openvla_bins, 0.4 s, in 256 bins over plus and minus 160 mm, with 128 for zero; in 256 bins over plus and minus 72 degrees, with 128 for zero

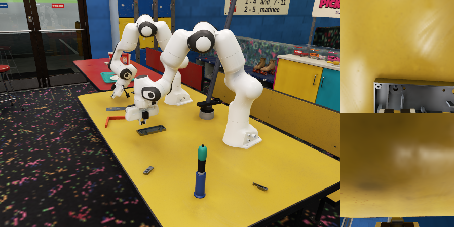R -446 -136 2056, -60 79 13, 29 37 -88, 15. L -164 51 1553, -2 90 43, 85 -21 48, 8. Camera 711, 1 -92 -39

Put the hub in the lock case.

141 116 103 139 103 114 0 134 106 122 155 117 119 152
